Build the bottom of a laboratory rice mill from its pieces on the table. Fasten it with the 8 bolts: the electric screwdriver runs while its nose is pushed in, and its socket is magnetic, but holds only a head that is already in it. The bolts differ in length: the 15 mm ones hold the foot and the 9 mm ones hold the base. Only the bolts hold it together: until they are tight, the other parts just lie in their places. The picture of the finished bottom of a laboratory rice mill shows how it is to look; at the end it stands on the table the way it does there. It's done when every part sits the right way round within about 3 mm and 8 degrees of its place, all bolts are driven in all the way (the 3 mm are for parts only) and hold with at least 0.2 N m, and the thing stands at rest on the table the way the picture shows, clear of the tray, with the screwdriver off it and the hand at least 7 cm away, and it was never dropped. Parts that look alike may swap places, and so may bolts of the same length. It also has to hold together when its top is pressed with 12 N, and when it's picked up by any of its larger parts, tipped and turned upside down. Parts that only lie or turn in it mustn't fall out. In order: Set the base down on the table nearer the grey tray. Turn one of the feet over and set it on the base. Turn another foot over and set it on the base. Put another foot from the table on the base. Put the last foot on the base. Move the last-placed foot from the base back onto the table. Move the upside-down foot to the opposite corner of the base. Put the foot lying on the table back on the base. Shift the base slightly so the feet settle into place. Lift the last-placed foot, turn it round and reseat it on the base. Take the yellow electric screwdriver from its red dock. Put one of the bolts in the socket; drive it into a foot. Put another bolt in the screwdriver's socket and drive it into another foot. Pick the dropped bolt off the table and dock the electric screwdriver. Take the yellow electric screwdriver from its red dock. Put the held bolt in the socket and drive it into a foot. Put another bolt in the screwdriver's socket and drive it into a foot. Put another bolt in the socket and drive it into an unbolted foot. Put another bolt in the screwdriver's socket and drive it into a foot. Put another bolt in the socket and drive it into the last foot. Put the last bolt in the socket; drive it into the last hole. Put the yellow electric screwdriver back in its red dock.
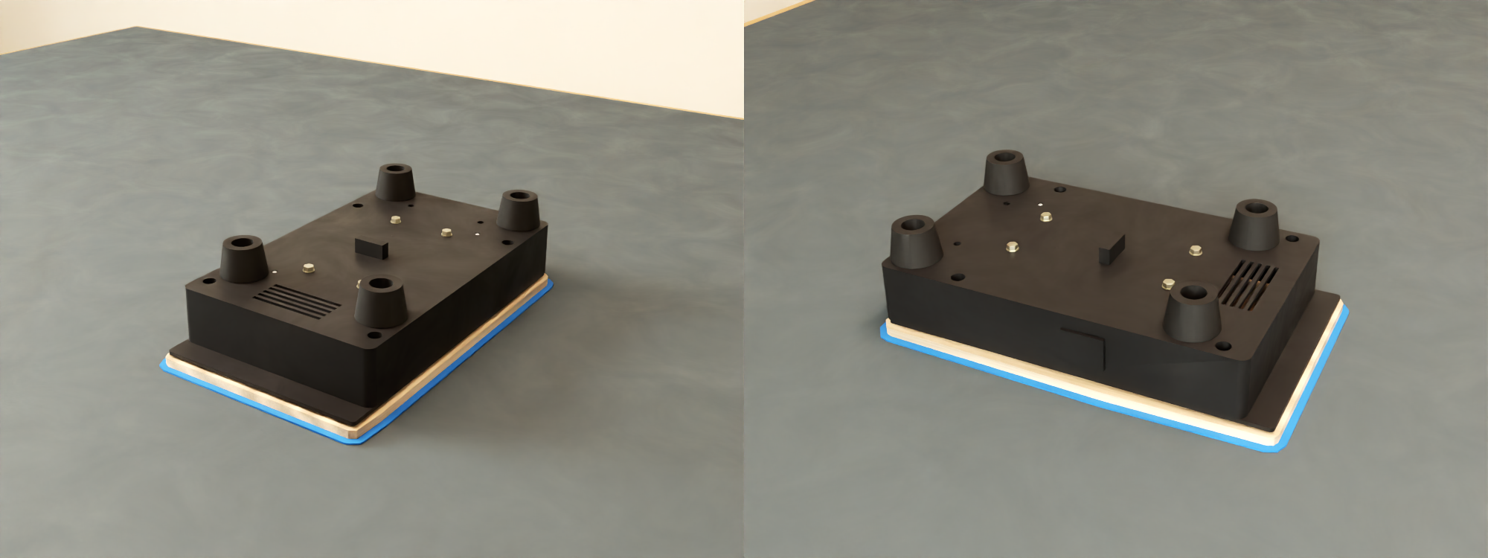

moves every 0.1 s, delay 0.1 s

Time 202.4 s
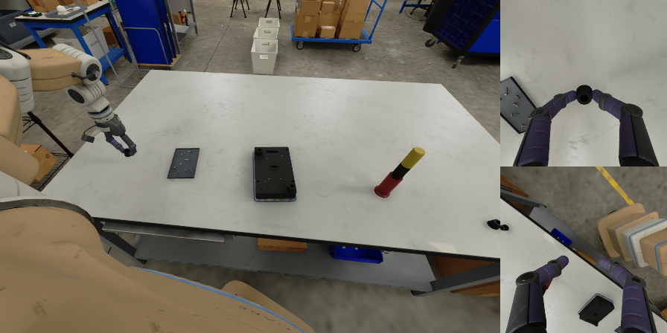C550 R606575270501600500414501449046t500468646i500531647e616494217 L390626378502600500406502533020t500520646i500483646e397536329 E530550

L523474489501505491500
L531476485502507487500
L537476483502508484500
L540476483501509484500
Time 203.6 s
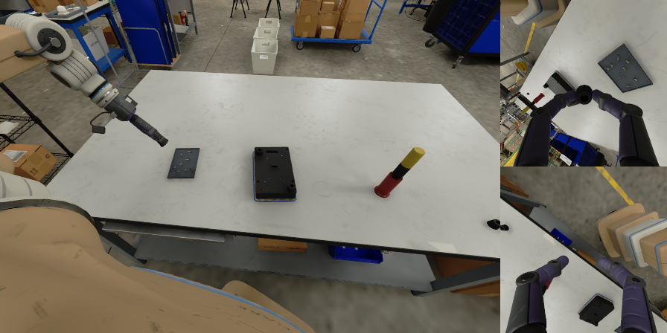C550 R606575270501600500414501449046t500468646i500531647e616494217 L436597360559580490442551563020t500520646i500483646e382534314 E530550

L541478482496512483500
L541478482496512483500
L542477482496512483500e509495511
L541478483496512483500
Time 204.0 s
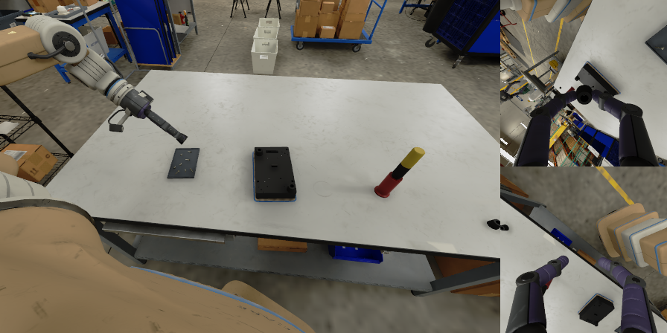C550 R606575270501600500414501449046t500468646i500531647e616494217 L454588352574563475467566568020t500519646i500483646e384534317 E530550

L542479483495513484500
L543478483495513484500
L542478483495513484500
L542478483494513484500e521503518
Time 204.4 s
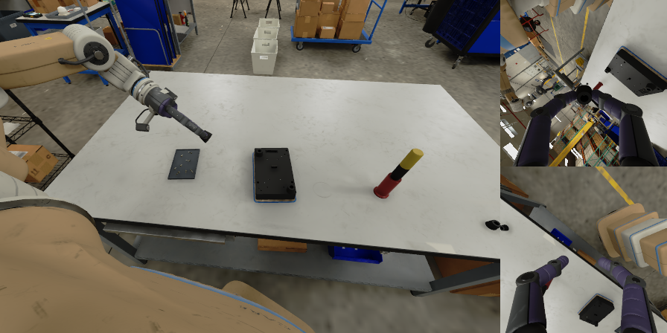C550 R606577270501600500414501449046t500468646i500531647e616494218 L472580345579543457496574567020t500519646i500483646e389534322 E530550

L542479483494514484500
L542479485494514485500
L543479485494514485500
L543479483494514485500
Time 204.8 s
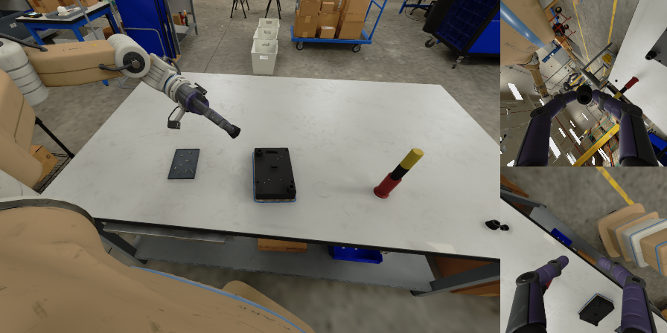C550 R606576270501600500414501449046t500468646i500531647e616494218 L490570339575521437526577558020t500519646i500483646e400536331 E530550

L541480483494513486500
L540480484495513486500
L533484487496511489500
L524488490497508492500
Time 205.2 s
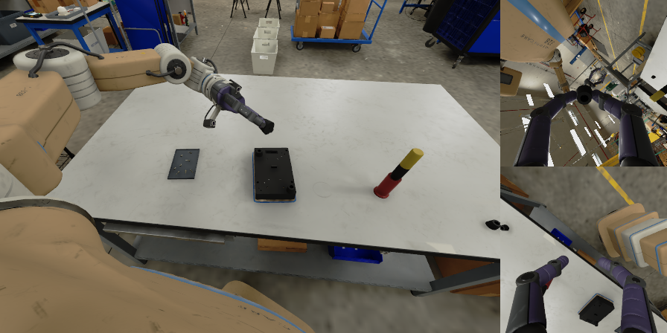C550 R606576270501600500414501449046t500468646i500531647e616494217 L507562332562502422552573544020t500519646i500483646e416542338 E530550

L512493494498504496500
L504496496
hold
hold
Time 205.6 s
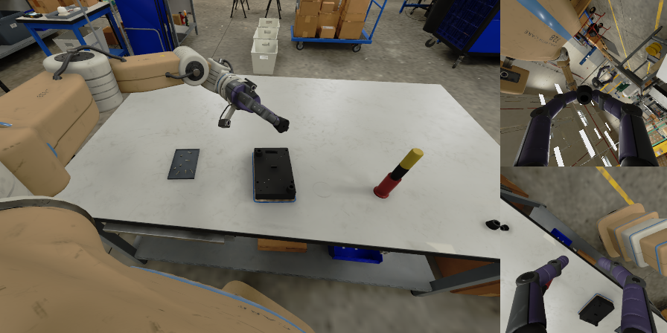C550 R606576270501600500414501449046t500468646i500531647e616494217 L512559330558497418558571539020t500519646i500483646e425544340 E530550

hold
hold
hold
hold
hold
hold
hold
hold
hold
hold
hold
hold
Li500512496
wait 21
L498500501501500501500
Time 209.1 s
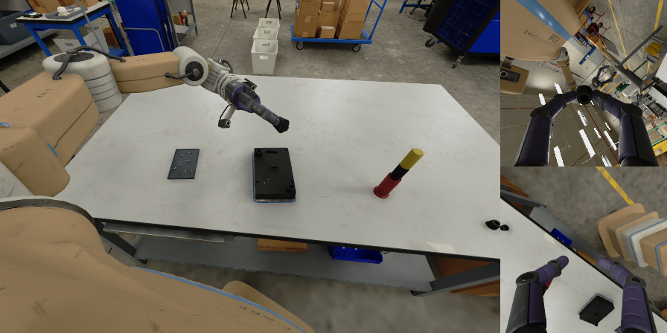C550 R606576270501600500414501449046t500468646i500531647e616494217 L512559330558497419558572539020t500519645i500483646e425544340 E530550

L495505506504500503500
L490511512509500507500
L485518520515500511500
L481522527520500515500
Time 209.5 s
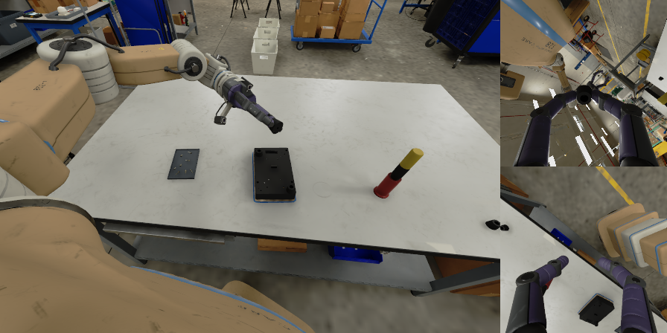C550 R606576270501600500414501449046t500468646i500531647e616494217 L509564334558508419553572545020t500519645i500483646e425539340 E530550

L479523530523500517500
L480523531523500517500
L480524532523500517500
L481525532524500518500
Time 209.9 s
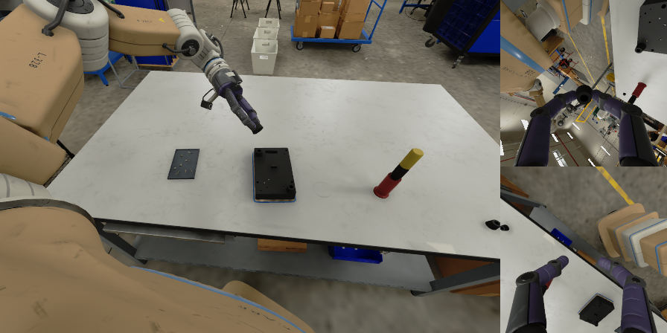C550 R606576270501600500414501449046t500468646i500531647e616494217 L500575348552546428537564567020t500519645i500483646e431523340 E530550

L482527533524500518500e533483496
L482528532524500518500e540495497
L482528530524500518500e537503498
L481528529524500519500
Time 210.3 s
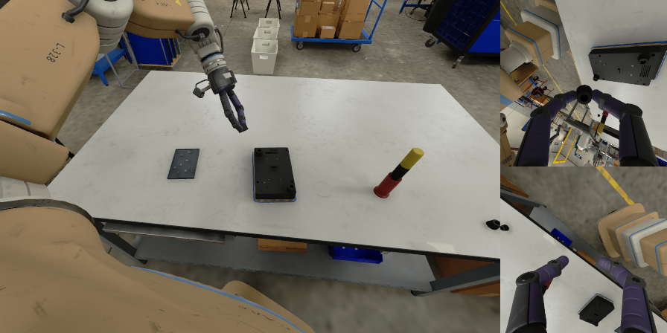C550 R606576270501600500414501449046t500468646i500531647e616494217 L491588364537578450522545587019t500519645i500483646e443515339 E530550

L481529529524500518500e520506499
L482529529523500518500e517512501
L481528528522500517500e512516502
L484525523519500515500
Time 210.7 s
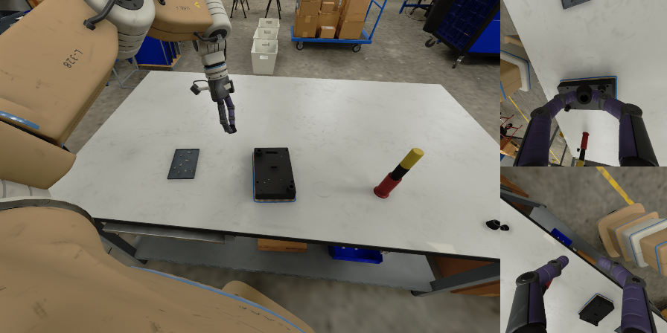C550 R605576270501600500414501449046t500468646i500531647e616493217 L483600378515597480514518597019t500519645i500483646e450517338 E530550

L488517515514500511500e504512502
L493511508509500507500
L496504502505500503500
L499500499502500501500
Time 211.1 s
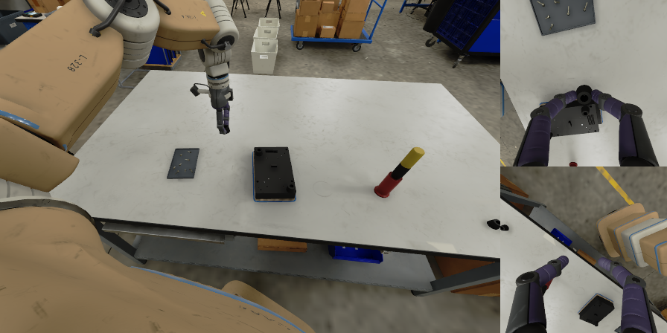C550 R605575270501600500414501449046t500468646i500531647e615494217 L478607385502600497512503599019t500519645i500483646e451521339 E530550

hold
hold
B500500498
B501498487
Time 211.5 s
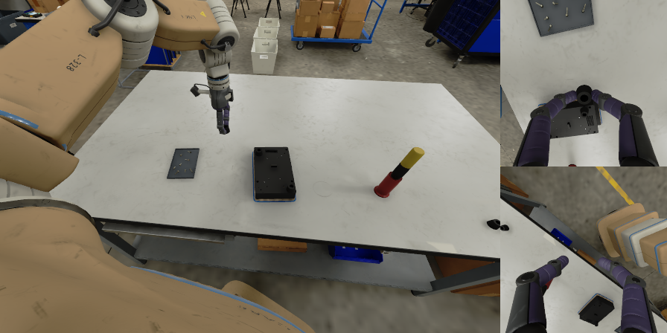C550 R605575270501600500414501449046t500468646i500531647e615494217 L478607385501600498512502599019t500519645i500483646e451521339 E530550

B502494470
B503490454
B503488444
B503488440
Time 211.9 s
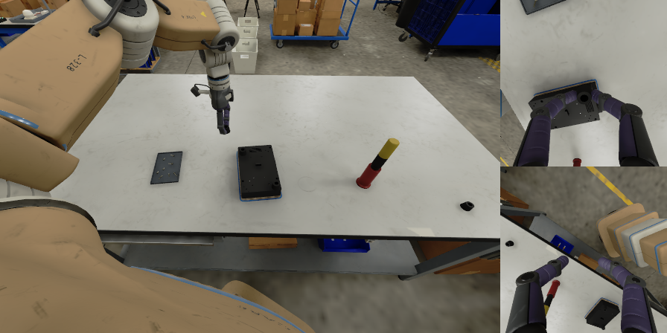C550 R606575270501600500414501449046t500468646i500531647e615494219 L478607385501600498512502599019t500519645i500483646e448521338 E530550

B504488442
B503490452
B502493467
B501497485
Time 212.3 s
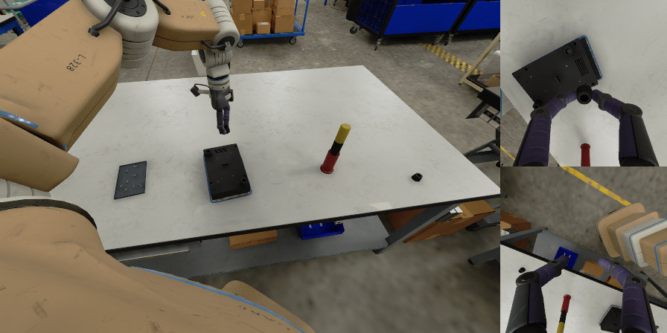C550 R605575270501600501414501449046t500468646i500531647e615494218 L478607385501600498512502599019t500519645i500483646e448521339 E530550

hold
hold
hold
hold
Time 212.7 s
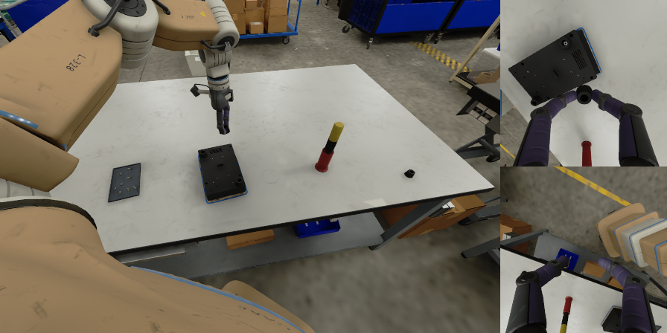C550 R605575270501600500414501449046t500468646i500531647e616494217 L478607385501600498512502599019t500519645i500483646e451521339 E530550

hold
hold
hold
hold
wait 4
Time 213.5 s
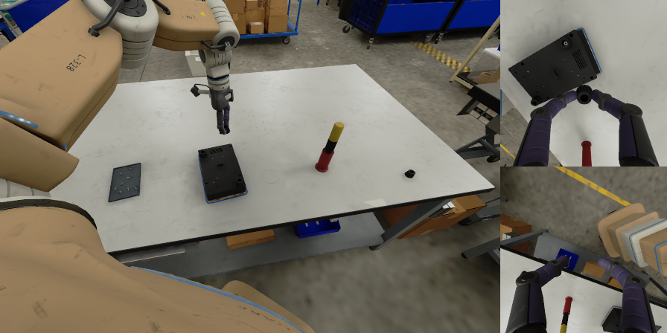C550 R605575270501600500414501449046t500468646i500531647e615494217 L478607385501600498512502599019t500519645i500483646e451521339 E530550

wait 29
L500501498
L500507498
L500515497e506516502
Re499501503 L501522497
L500526497
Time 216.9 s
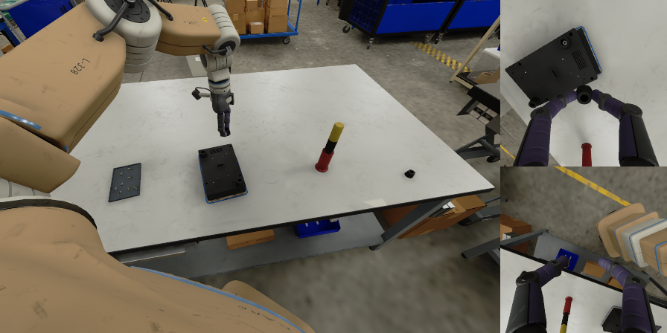C550 R605576270501600500414501449046t500468646i500531647e616494217 L478611385501600498512502599019t500519645i500483646e451525340 E530550

L501525497
L501519498
L499518498
L499515498
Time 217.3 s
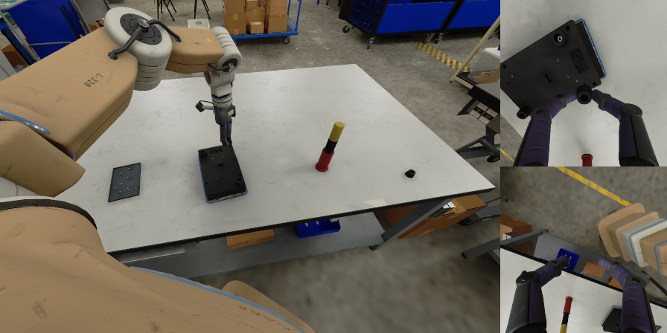C550 R605575270501600500414501449046t500468646i500531647e615493217 L479621385501600498512502599019t500519645i500483646e453532340 E530550

L499511498
L499506497
L499502497
hold
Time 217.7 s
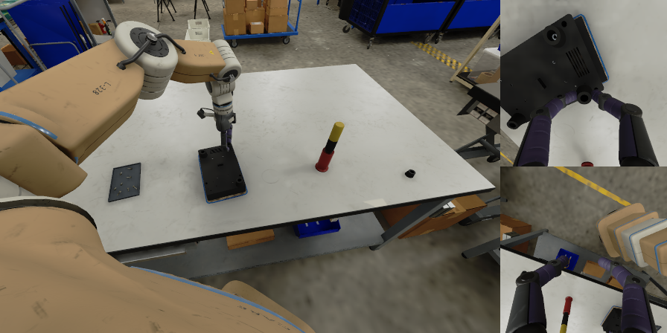C550 R605575270501600500414501449046t500468646i500531647e615493217 L479627385501600498512502599019t500519645i500483646e453535340 E530550

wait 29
Li500511496
L499500498t500493498i500510497
L499502499t500494498i500509497
L500503499i500508498
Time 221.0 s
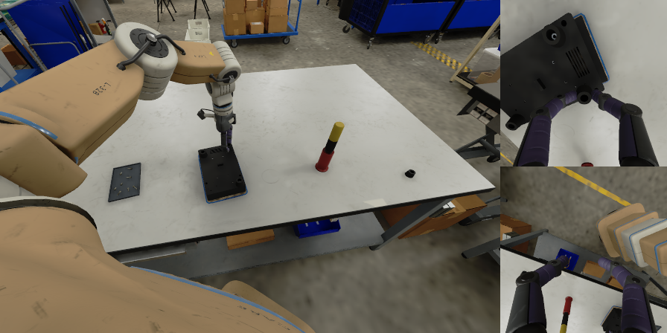C550 R605575270501600500414501449046t500468646i500531647e615493217 L479627385501600498512502599019t500519645i500483646e453536340 E530550

L500502498t500495499i500507498
L499502497
Lt500496499
L499501498
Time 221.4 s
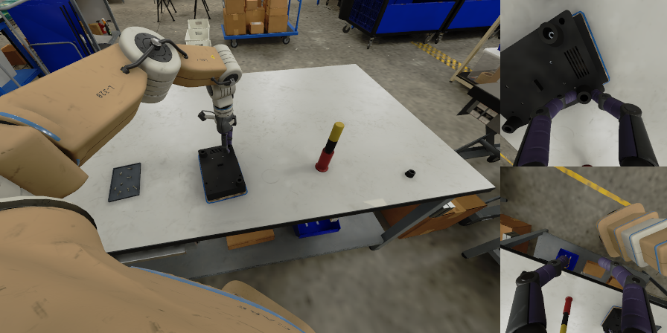C550 R605575270501600500414501449046t500468646i500531647e615493217 L479629385501600498512502599020t500519646i500483647e454537340 E530550

Li500507498
L499501498
hold
L499498498
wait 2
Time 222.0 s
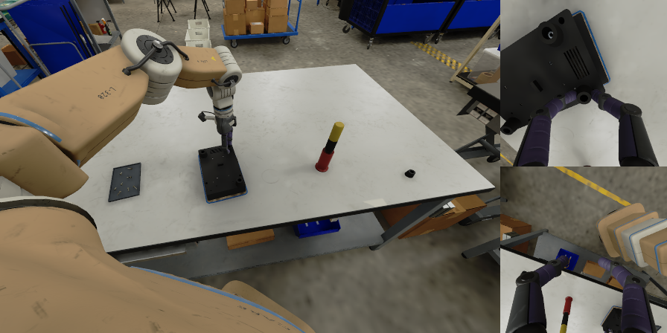C550 R605575270501600500414501449046t500468646i500531647e615494217 L479629385501600498512502599020t500519646i500482647e454538340 E530550

hold
hold
hold
hold
Li500507498
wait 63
Lt500497499
hold
hold
hold
hold
hold
hold
hold
hold
hold
hold
hold
hold
hold
hold
hold
hold
hold
hold
hold
hold
hold
hold
hold
hold
hold
Lt500498499i500504499
Lt500499500i500501500
Lt500502500i500498500
Lt500504500i500496500
Lt500510500i500490500
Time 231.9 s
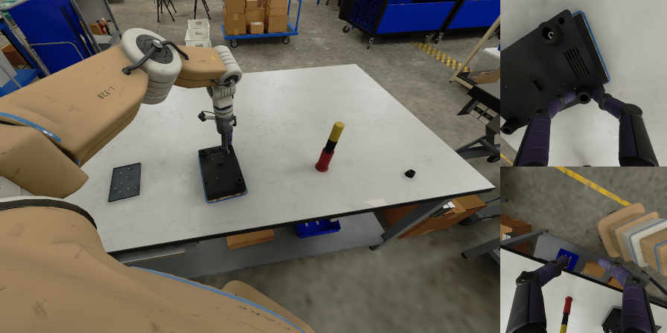C550 R605575270501600500414501449046t500468646i500531647e615493217 L479629385501600498512502599023t500520646i500481647e454538340 E530550

Lt500510500i500488499
Li500492499
Lt500502500
Li500499500
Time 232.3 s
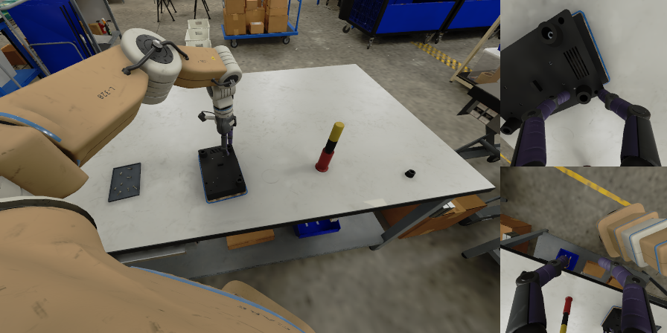C550 R605575270501600500414501449046t500468646i500531647e615493217 L479629385501600498512502599044t500531646i500470646e454538340 E530550

hold
L499496498
L499491498
L499484497
L499477497
